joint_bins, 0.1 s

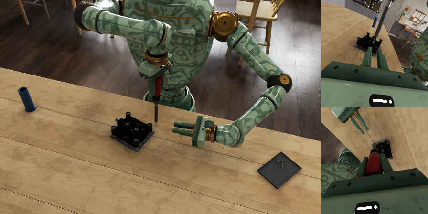R joints 124 -2 -90 76 -108 115 -27, 476 73 283, 0 1 -100, 93 -38 0, 34. L joints 58 59 -70 95 -38 63 -116, 472 154 101, 0 -99 -13, -99 -2 13, 17. Torso joints 233. Base. Camera 1168 294 917, -68 -20 -71, -30 95 2

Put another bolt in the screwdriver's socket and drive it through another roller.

129 132 127 132 129 127 115 0 134 134 122 129 124 129 154 38 128 128 128 128
